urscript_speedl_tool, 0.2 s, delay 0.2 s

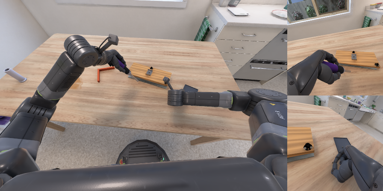R 202 552 340, -15 95 29, 89 0 45, 0, tips 18 39 106, 19 51 108, 7 44 67, -10 42 59, -21 41 54. L -105 348 395, 44 89 7, 13 1 -99, 23, tips 15 -26 124, 24 -64 125, 6 -65 125, -11 -42 57, -22 -42 51. Base. Head -3 53. Camera 563, 0 84 54, 100 0 0

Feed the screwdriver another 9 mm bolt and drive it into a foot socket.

speedl(in_tool([0.090, -0.109, 0.028, 0.32, 0.06, -0.81]), a=5) # right
rq_move(255) # right
set_thumb([0.000, 0.000, 0.000]) # right
set_index([0.000, 0.000, 0.000]) # right
set_middle([0.000, 0.000, 0.000]) # right
set_ring([0.000, 0.000, 0.000]) # right
set_little([0.000, 0.000, 0.000]) # right
speedl(in_tool([-0.152, 0.030, 0.087, -0.48, 0.85, -0.26]), a=5) # left
rq_move(233) # left
set_thumb([0.000, 0.000, 0.000]) # left
set_index([0.000, 0.000, 0.000]) # left
set_middle([0.000, 0.000, 0.000]) # left
set_ring([0.000, 0.000, 0.000]) # left
set_little([0.000, 0.000, 0.000]) # left
set_base([0.000, 0.000, 0.00])
set_head([0.00, 0.00])
